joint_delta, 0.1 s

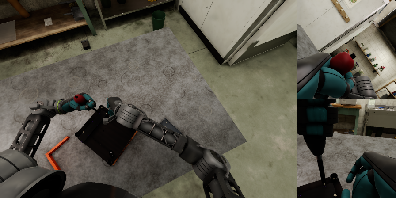R joints 39 -1 -81 94 26 -56 61, 296 289 96, -32 38 -87, 78 63 -1, 7, tips 18 32 106, 18 63 107, 6 43 74, -10 40 66. L joints -48 23 36 125 132 -74 -1, 254 280 249, -14 -99 3, -99 14 -1, 0, tips 35 -64 103, 20 -39 67, 6 -38 67, -10 -35 61. Torso joints 358. Base. Camera 211 22 736, 33 14 -93, 40 -92 0

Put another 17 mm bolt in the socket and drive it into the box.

R500500500499501500500499t500499500i500500500m500500499r500500500 L500500500500497500498500t499499499i502492491m500493492r499493493 B500500500
